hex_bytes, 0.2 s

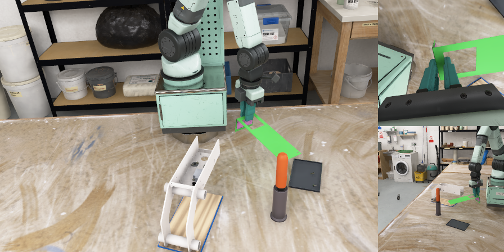R 147 644 1058, -6 99 11, 47 12 -88, 16. Camera 1579, -4 54 84, 100 8 0

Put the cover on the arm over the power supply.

66E7C77357B78359BAFFF
